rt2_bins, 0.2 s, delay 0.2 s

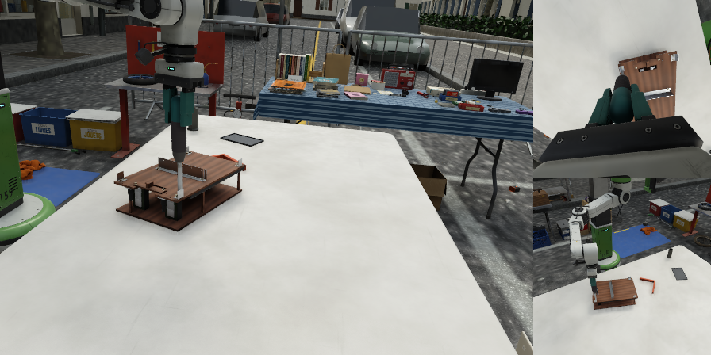R 760 -425 1025, -1 -4 -100, -93 38 0, 32. Base. Camera 1051 -1332 1266, -9 93 -36, 99 13 7

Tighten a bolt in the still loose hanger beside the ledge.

0 128 128 128 128 128 128 255 128 128 128
